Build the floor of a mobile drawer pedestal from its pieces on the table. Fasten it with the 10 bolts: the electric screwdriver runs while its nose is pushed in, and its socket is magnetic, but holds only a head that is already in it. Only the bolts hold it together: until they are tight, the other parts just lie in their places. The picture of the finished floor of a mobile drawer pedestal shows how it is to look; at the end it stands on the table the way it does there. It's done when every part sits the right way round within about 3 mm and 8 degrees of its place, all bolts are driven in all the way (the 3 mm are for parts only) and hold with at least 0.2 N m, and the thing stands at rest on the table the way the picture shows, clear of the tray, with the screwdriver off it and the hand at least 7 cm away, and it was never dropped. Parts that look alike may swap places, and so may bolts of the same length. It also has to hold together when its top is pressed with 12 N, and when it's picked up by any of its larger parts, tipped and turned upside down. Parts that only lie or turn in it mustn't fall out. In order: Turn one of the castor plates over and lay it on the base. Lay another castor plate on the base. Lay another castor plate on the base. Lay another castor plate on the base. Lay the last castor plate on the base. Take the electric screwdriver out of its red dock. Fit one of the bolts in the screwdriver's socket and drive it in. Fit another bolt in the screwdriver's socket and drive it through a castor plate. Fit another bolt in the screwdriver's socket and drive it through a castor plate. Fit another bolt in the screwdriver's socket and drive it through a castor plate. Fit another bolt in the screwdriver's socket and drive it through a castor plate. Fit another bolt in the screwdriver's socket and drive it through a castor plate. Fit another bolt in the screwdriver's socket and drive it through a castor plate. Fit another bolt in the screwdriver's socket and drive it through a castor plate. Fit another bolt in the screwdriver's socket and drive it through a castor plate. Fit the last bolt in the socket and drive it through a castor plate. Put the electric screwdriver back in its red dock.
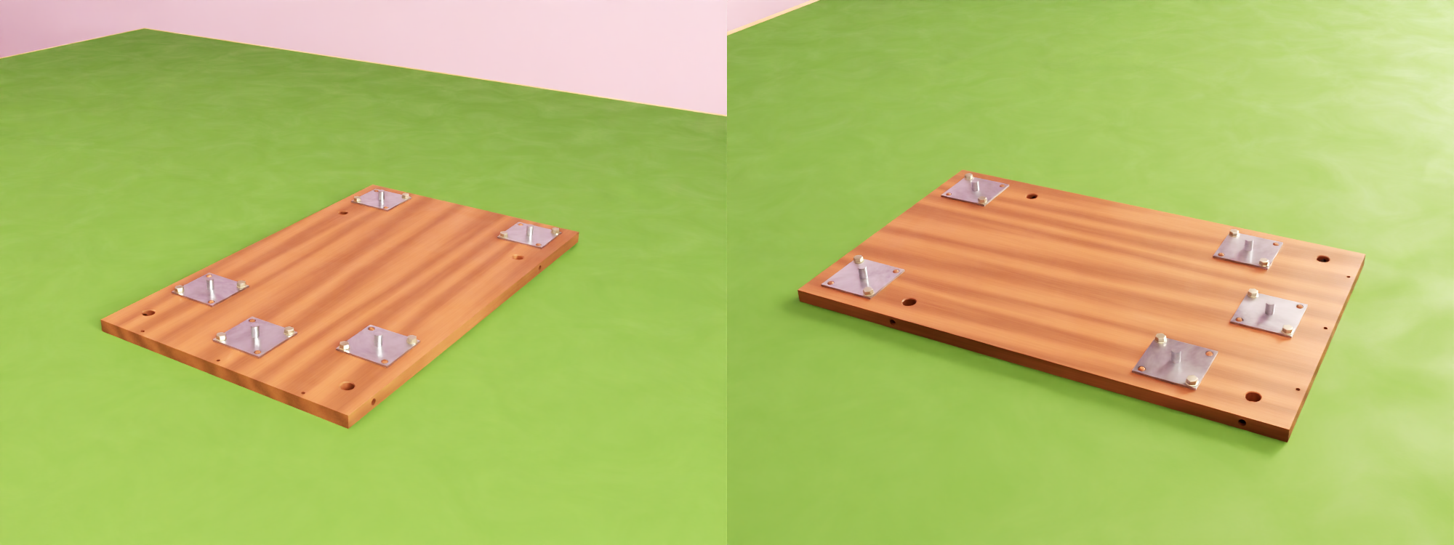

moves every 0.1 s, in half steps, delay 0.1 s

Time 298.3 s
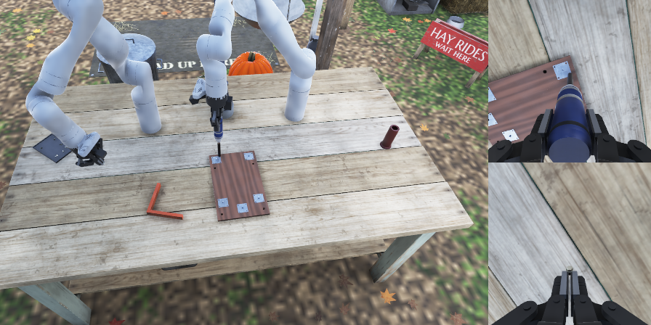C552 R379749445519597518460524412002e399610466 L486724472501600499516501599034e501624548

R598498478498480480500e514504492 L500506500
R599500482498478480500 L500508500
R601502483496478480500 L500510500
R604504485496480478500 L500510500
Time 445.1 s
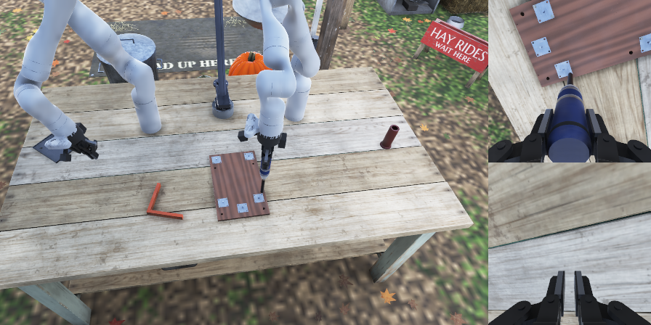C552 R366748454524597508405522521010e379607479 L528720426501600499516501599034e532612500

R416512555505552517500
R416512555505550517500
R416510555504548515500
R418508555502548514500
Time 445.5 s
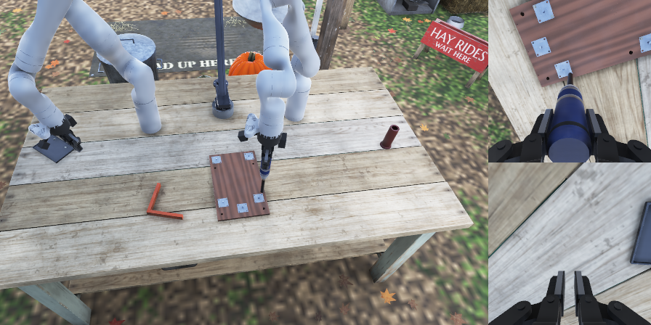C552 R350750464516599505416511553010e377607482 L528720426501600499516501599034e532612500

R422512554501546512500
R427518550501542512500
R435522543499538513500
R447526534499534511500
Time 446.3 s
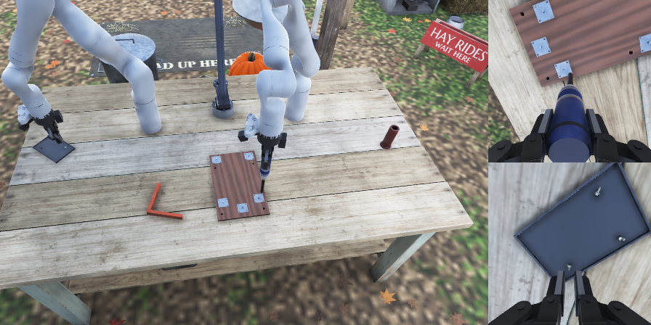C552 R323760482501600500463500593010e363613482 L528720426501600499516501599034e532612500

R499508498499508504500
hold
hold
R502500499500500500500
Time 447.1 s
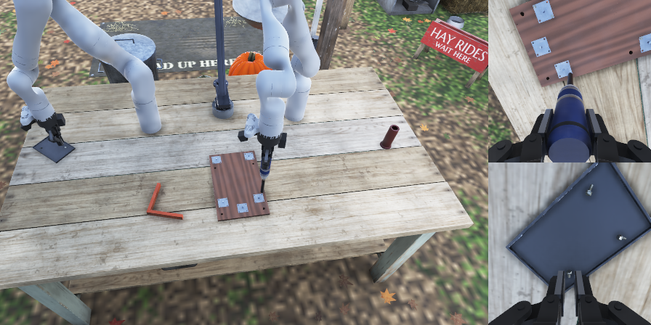C552 R323762482499600500471500596010e362613481 L528720426501600499516501599034e532612500

hold
hold
hold
hold
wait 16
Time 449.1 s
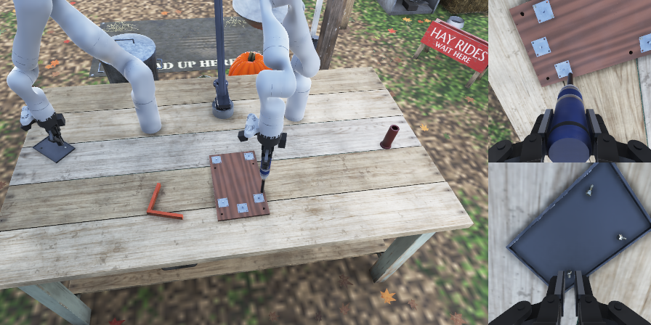C552 R323762482499600500471500596010e362613481 L528720426501600499516501599034e532612500

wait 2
R500502500
R500508500
R502514499
R502514499500502500500
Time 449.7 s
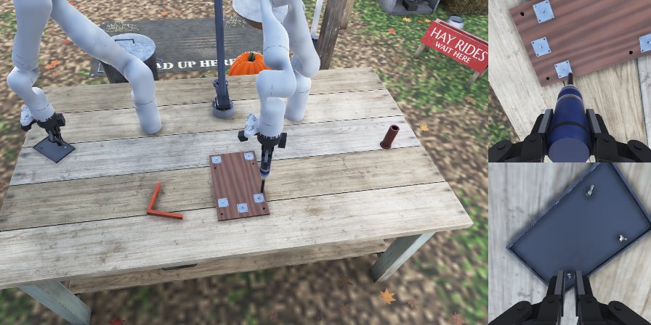C552 R323763482499600500471500596010e362614481 L528720426501600499516501599034e532612500

R500514500
R500512500
R502512499
R501510498
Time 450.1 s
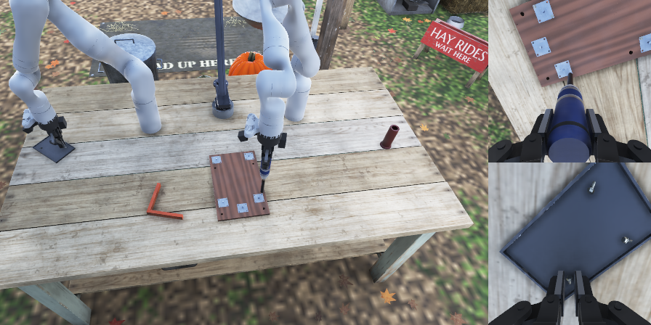C552 R323766482499600500472500596010e359616480 L528720426501600499516501599034e532612500

R502510499
R500508500
hold
R498504501
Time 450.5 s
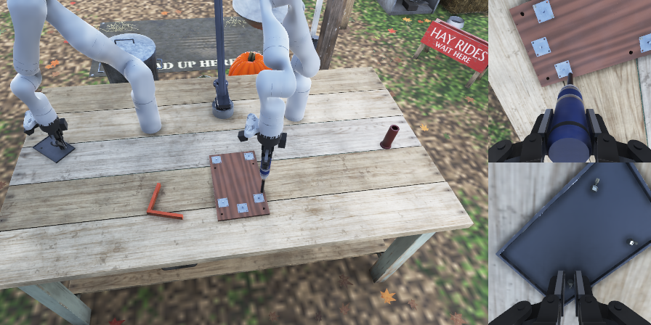C552 R324768482499600500472500596010e358617480 L528720426501600499516501599034e532612500

R498504501
R500504500
R502502499
hold
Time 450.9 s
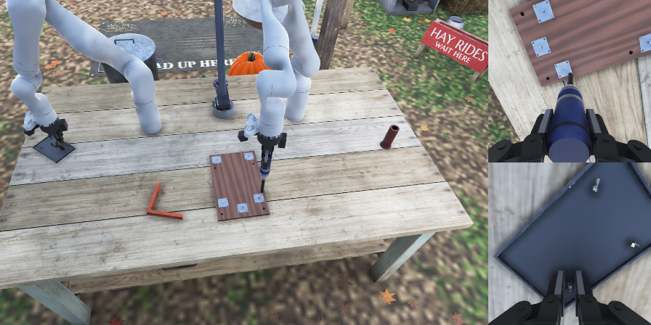C552 R323769482499600500472500596010e357617480 L528720426501600499516501599034e532612500

hold
R500500500500500500495
R500500500500500500495
R500500500500500500497
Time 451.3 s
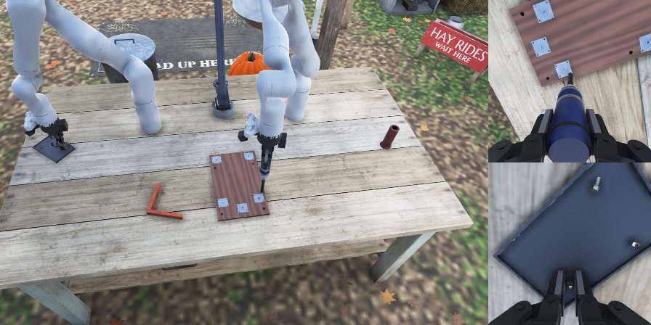C552 R324769482499600500472500596006e357617480 L528720426501600499516501599034e532612500

hold
hold
R500502500500500500497
hold
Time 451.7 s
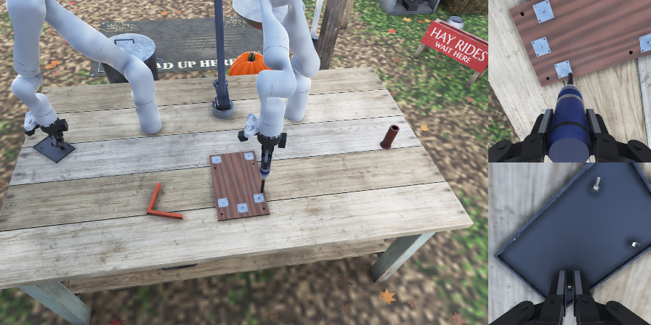C552 R324769482499600500472500596006e357617480 L528720426501600499516501599034e532612500

hold
hold
hold
hold
hold
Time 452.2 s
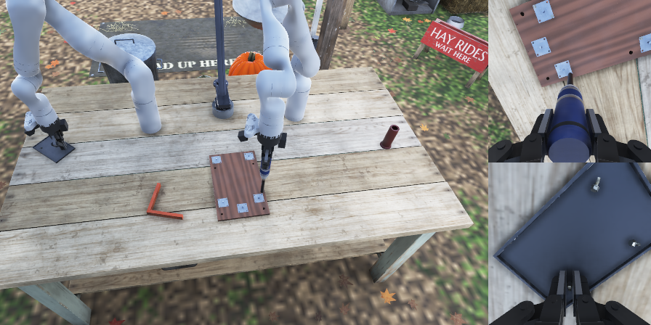C552 R324769482499600500472500596006e357617480 L528720426501600499516501599034e532612500

hold
hold
hold
hold
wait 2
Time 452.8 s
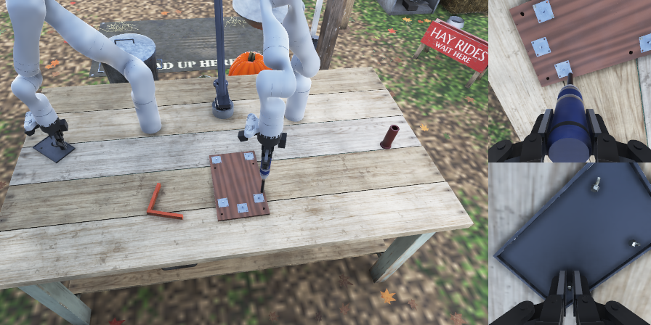C552 R324769482499600500472500596006e357617480 L528720426501600499516501599034e532612500

hold
hold
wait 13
R500500500
R497496497
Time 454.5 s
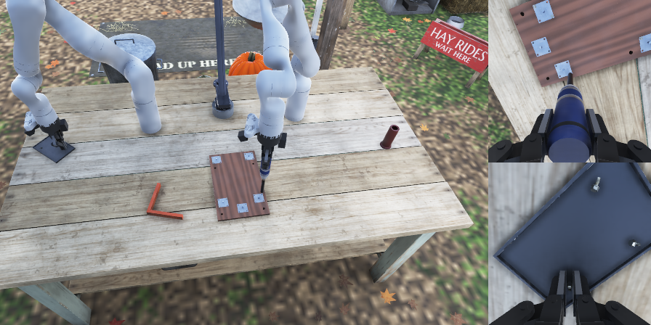C552 R324769482499600500472500596006e357617480 L528720426501600499516501599034e532612500

R492492494
R487494491
R487500491
R493506491
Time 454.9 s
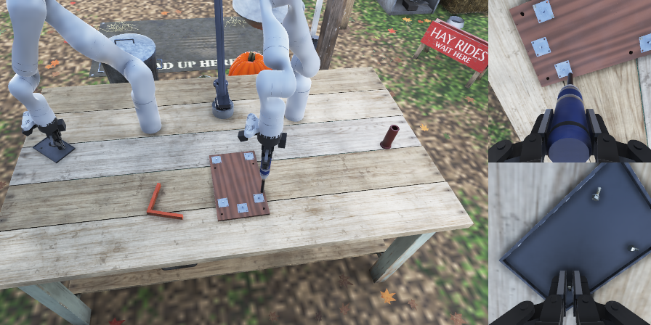C552 R322768481498600500472500596006e357617479 L528720426501600499516501599034e532612500

R496508495500500500504
hold
R498498499
R500490500501500496500
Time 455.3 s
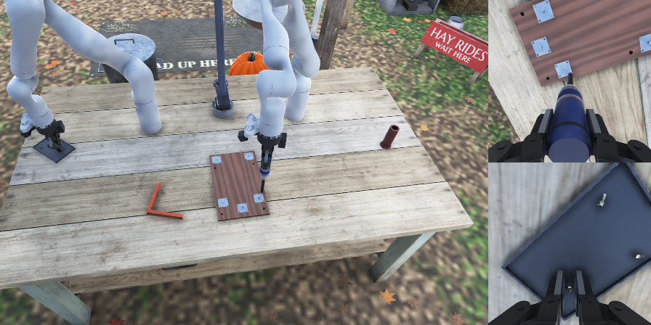C552 R321769480499600500472500596010e356618478 L528720426501600499516501599034e532612500

R502480501502500491500
R509480504502500487500
R519486507506500484500
R521492507504500486503
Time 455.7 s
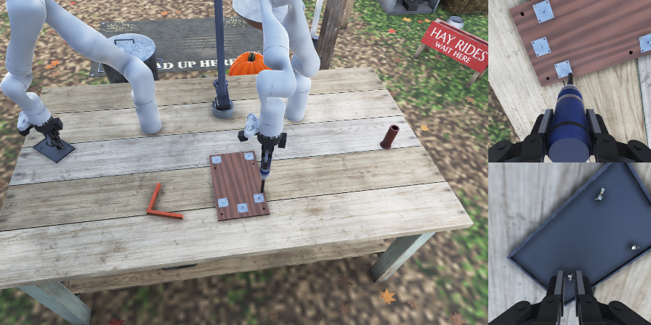C552 R322765480506600501472500596010e357618478 L528720426501600499516501599034e532612500

R516498504503500489500
R509500504
R502500501501500498495
R500500500
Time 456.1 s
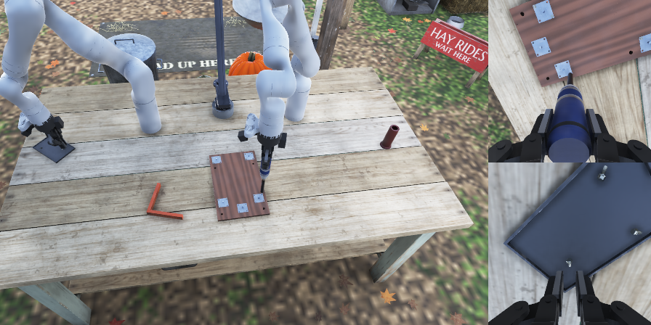C552 R325765481512599503472500596013e357619476 L528720426501600499516501599034e532612500

hold
hold
hold
hold
hold
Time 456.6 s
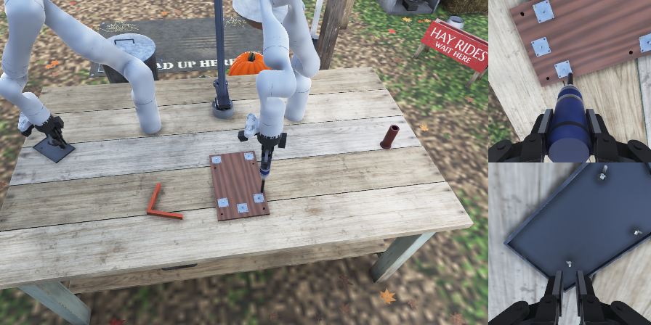C552 R325765481512599504472500596013e357619476 L528720426501600499516501599034e532612500

hold
hold
hold
hold
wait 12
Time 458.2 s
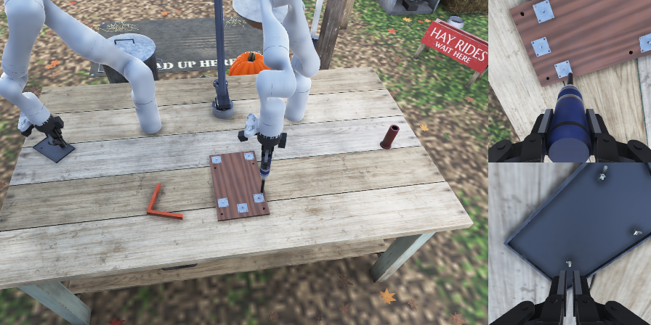C552 R325765481512599504472500596006e357619476 L528720426501600499516501599034e532612500

hold
hold
hold
hold
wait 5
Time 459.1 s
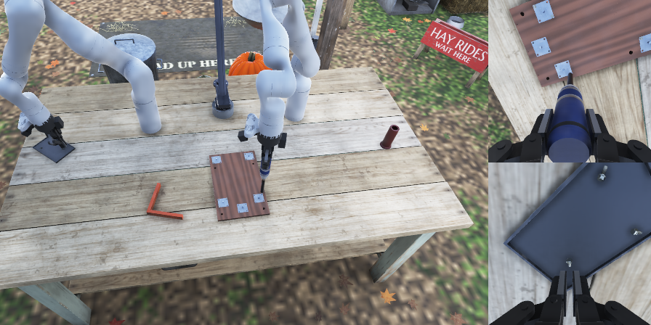C552 R325765481512599504472500596006e357619476 L528720426501600499516501599034e532612500

hold
hold
hold
hold
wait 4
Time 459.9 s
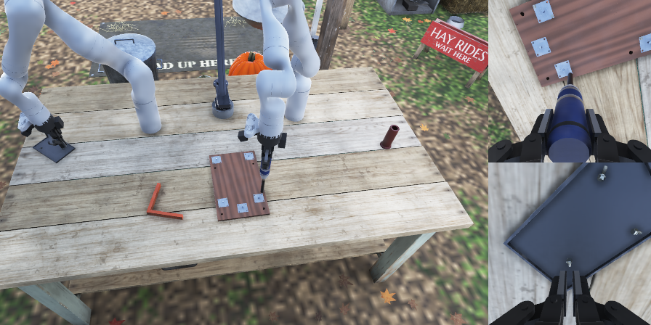C552 R325765481512599504472500596006e357619476 L528720426501600499516501599034e532612500

hold
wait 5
R500504500 L500502500
R500506500 L501504502
R500510500 L501506502
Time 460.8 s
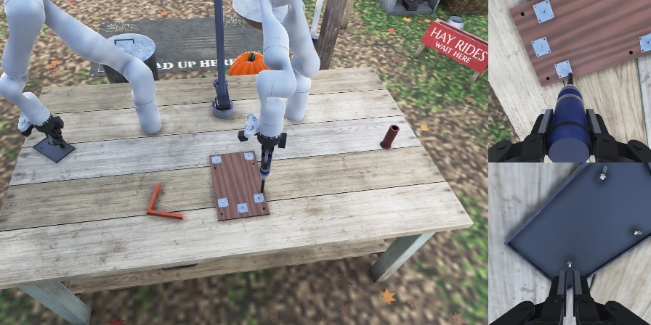C552 R325765481512599503472500596006e357619476 L528720426501600499516501599034e532612500

R500510500 L500504500
R502510501500498500500 L500504500
R502506501 L502504499
R502506499
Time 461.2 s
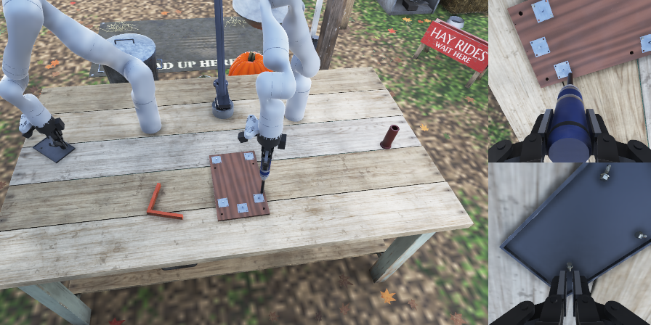C552 R325767481512599504472500596006e355620476 L529721426501600499516501599034e532612500

R502506499 L500500500
R502506499 L500500500
R500504500 L500500500
R500504500 L500500500
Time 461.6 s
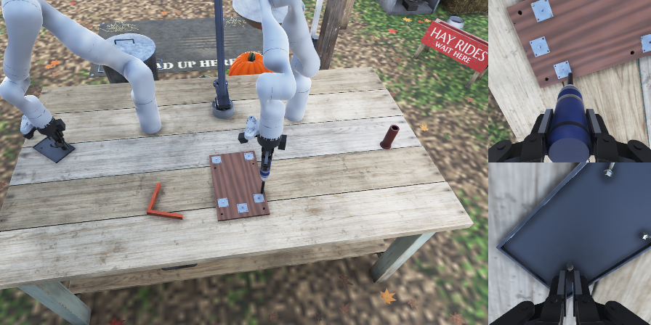C552 R326768481512599504471500596006e354621475 L529722426501600499516501599034e532613500

L500500500
R500504500 L500500500
L500500500
L500502500
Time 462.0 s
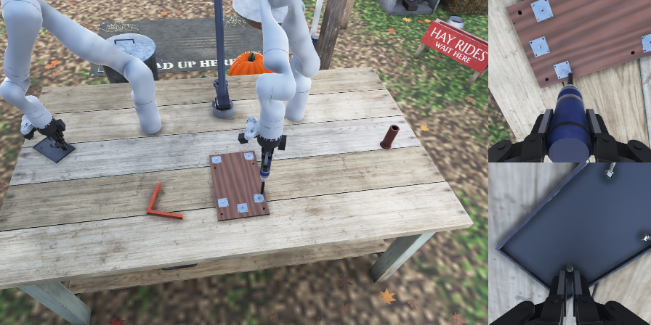C552 R326769481512599504471500596006e354621475 L529723426501600499516501599034e532613500

hold
L500502500
L500502500
hold
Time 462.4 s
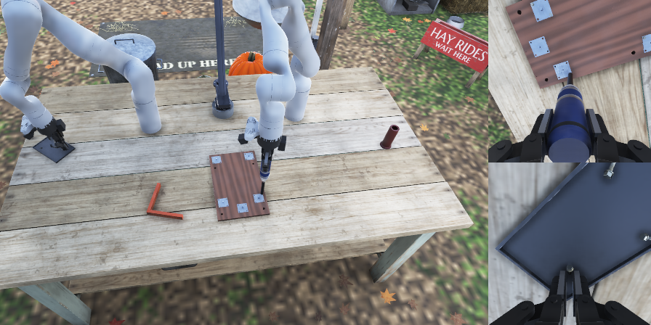C552 R326769481512599504471500596006e354621475 L529723426501600499516501599034e531613499

hold
hold
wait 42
R500504500500500500495
hold
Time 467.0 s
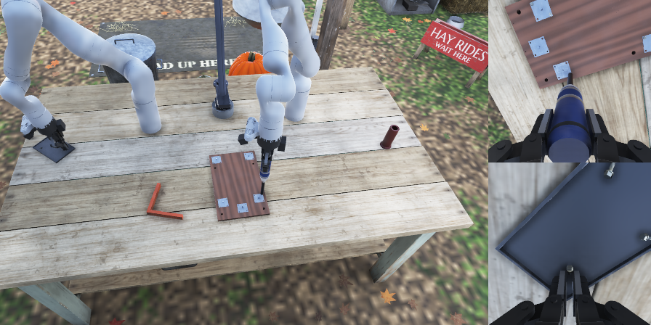C552 R326769481512599504471500596006e354621475 L529724426501600499516501599034e531613499

hold
R501498502
hold
R500496500
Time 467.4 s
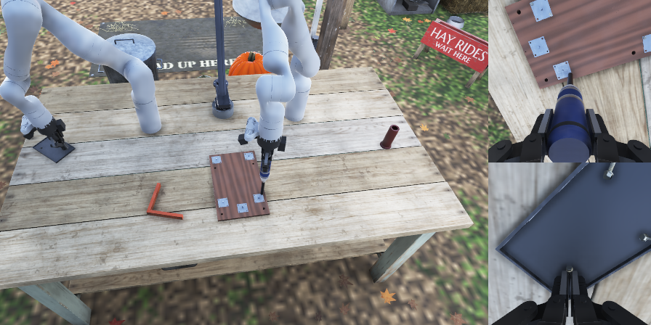C552 R326769481512599504471500596002e354621475 L529724426501600499516501599034e531613499

R501484498
R507466494500496500500
R513454488499490498500
R534454474501484496500
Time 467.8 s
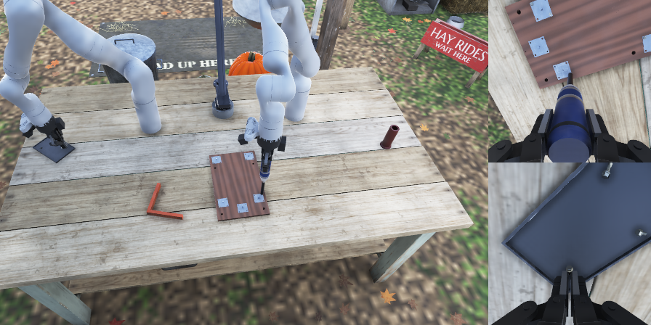C552 R326765481512599503470500596002e357618476 L529724426501600499516501599034e531613499

R554458455500480494500
R570468440500476494500
R575476435498472494500
R580480431497468490500
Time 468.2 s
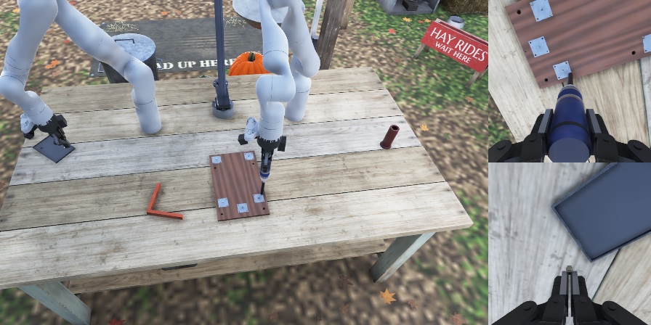C552 R335757474514599504459502591002e368613476 L529724426501600499516501599034e531613499

R582482431495464489500
R585484434495460489500
R589486439495458489500
R594486444492456488500
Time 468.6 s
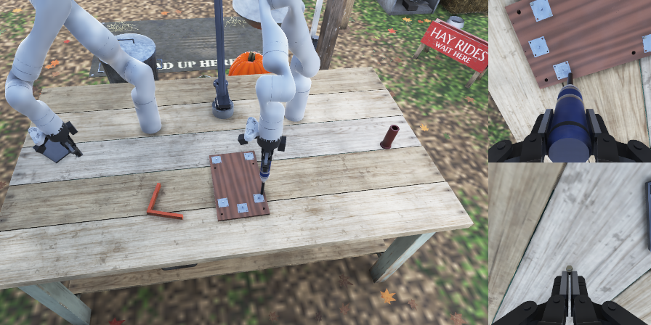C552 R352752459519598506438507578002e378610474 L529724426501600499516501599034e531613499

R599488445492452486500
R601492452491450484500
R601496459489450482500
R603496468486448481500 L500502500
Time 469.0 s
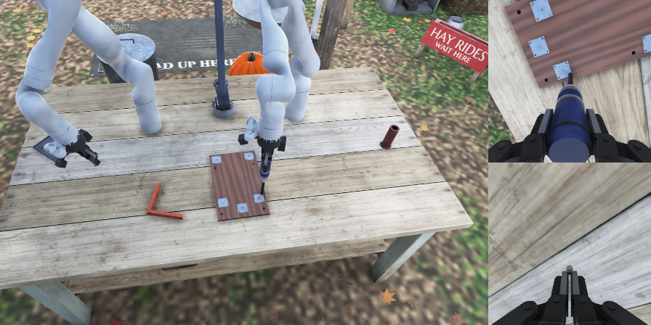C552 R375750446526596510414518548002e383609472 L529724426501600499516501599034e531613499

R607496474486446481500 L500504500
R609498479486446481500 L500508500
R608500484484446480500 L500510500
R609504488481444478500 L500510500
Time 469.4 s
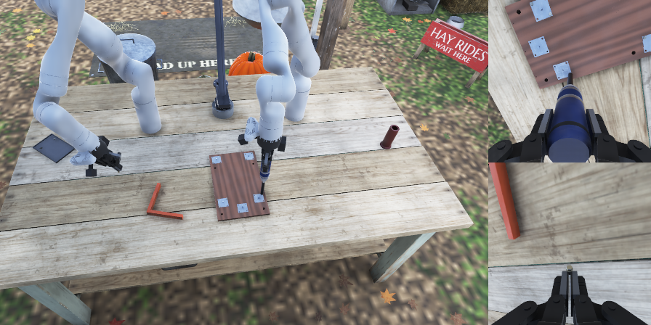C552 R397749439534593513406533508002e386610470 L529724426501600499516501599034e531613499

R607506490481446478500 L501510502
R609506494481446478500e505512476
R608504498479446477500
R607506503476448476500 L498510501
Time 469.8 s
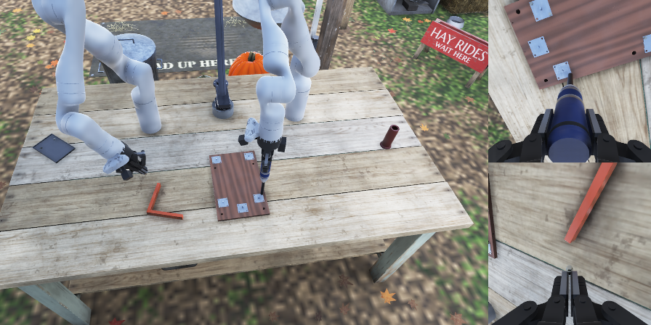C552 R421750437542589517418545465002e387612465 L529725426501600499516501599034e531613499

R605506505476448476500
R604510506476450476500
R602512506474452476500
R602514508474454476500
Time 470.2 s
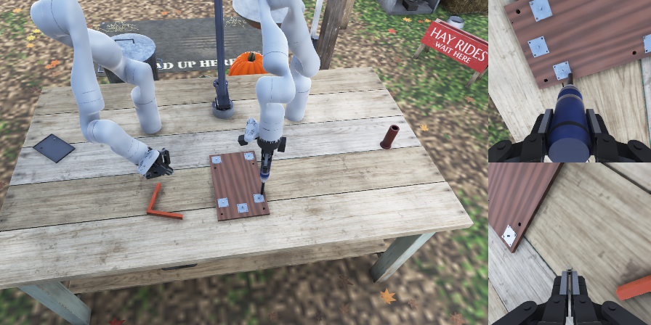C552 R444752438549585520447548430002e386617458 L529725426501600499516501599034e531613499

R604514508474456476500 L500510500
R604512508475458478500
R602512508475460478500 L501510502
R603510510477462477500 L501510502
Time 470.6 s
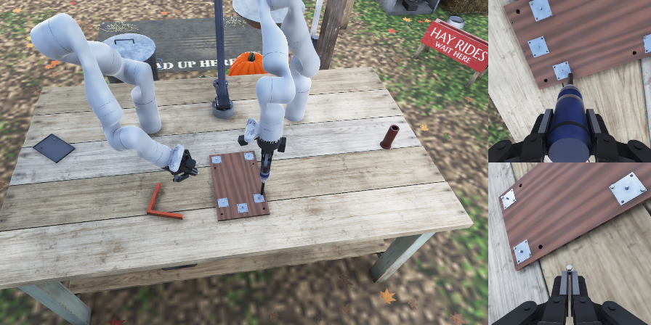C552 R467754439556580523482539409002e387625447 L529725426501600499516501599034e531613499

R600510509477466479500 L498510501
R600512509478468481500 L498510501
R598514509478470481500
R586516509480474483500
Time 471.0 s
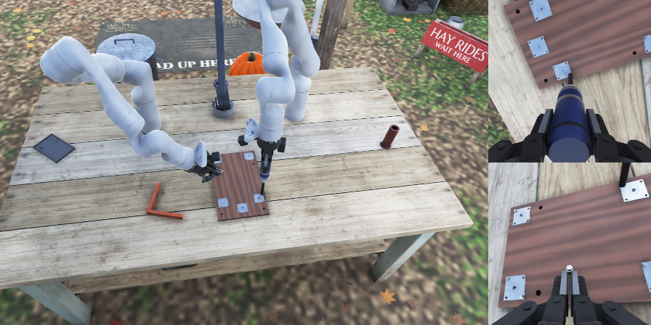C552 R489757441561575526513523404002e393635436 L529725426501600499515501599034e531614499

R571518507483478484500
R553522504484482486500
R538528504486484487500
R520528503489488491500
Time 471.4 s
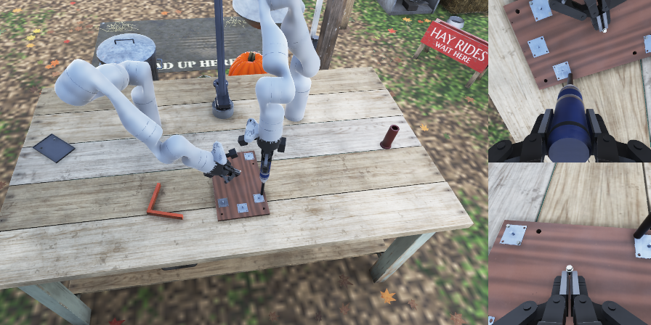C552 R505761443564572527532507406002e399646428 L529725426501600499515501599034e531613499

R506522500492490494500
R499516498
R499512496
R499510498
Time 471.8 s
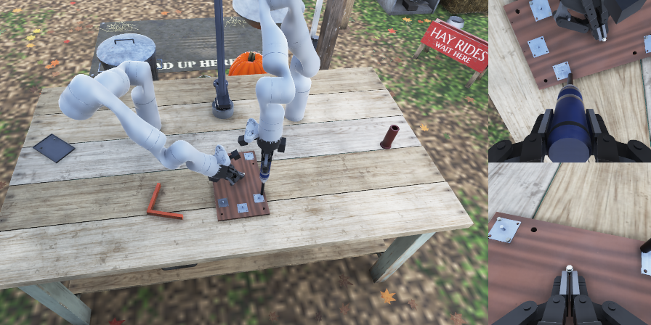C552 R508765443566570528540500408002e399653423 L529725426501600499515501599034e531613499

R500508500500500500500
R500506500
R500506500
hold
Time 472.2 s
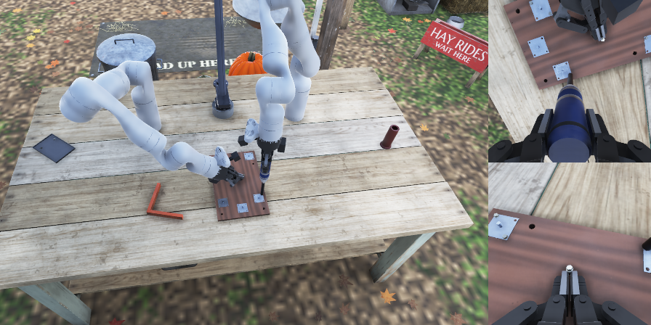C552 R508767443566570528540500408002e399655423 L529725426501600499515501599034e531613499

hold
hold
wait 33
L501504502
L501494502
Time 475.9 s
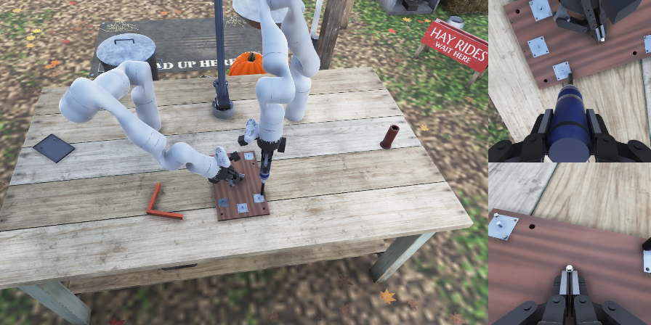C552 R508767443566570528540500408002e399655423 L529725426501600499515501599034e531613499

L503480503499508502500
L507462509497522505500
R498506499 L508436521495536510500
L507432540491544513500
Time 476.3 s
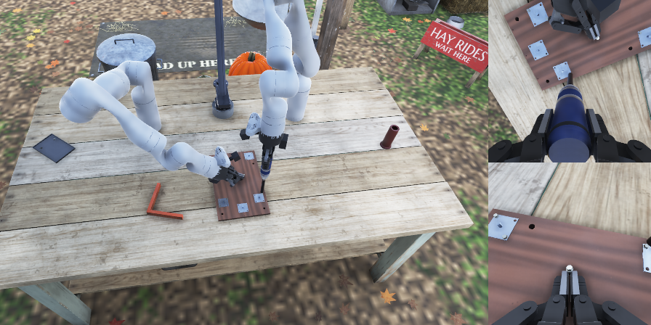C552 R508767443566570528540500408002e399655423 L529722427499600498523503597034e534611501

R498502499 L499436556490550515500
R498496499 L498440565485554515500
R498488499 L499450569485556515500
R500480500e503476512 L496460566483556513500
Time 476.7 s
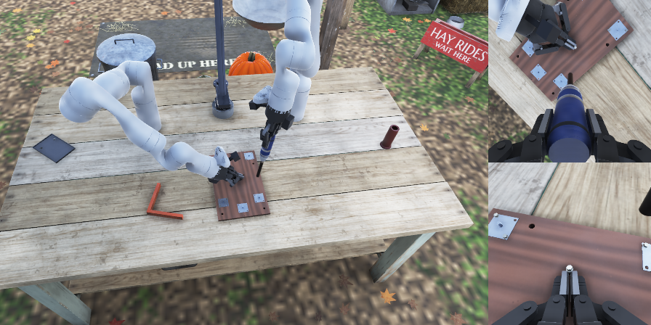C552 R507766443566570528539500408002e399655423 L530707440485599491559516579034e551601517

R500480500 L497472555482552511500e573484565
R500482500 L496488543484544511500
R500484500 L499500532486538508500
R499484498 L500508521486534508500
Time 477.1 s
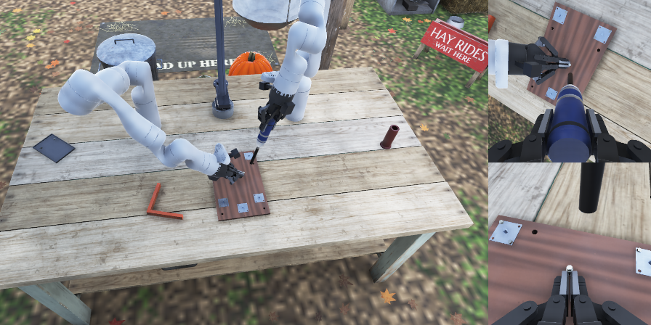C552 R507762443565570528539500408002e400650425 L529703450473595487581530550034e566597531

R499484498 L505512509485530506500
R502484499 L507514504487524506500e516500504
R502486499 L507508502493514504500
R500486500
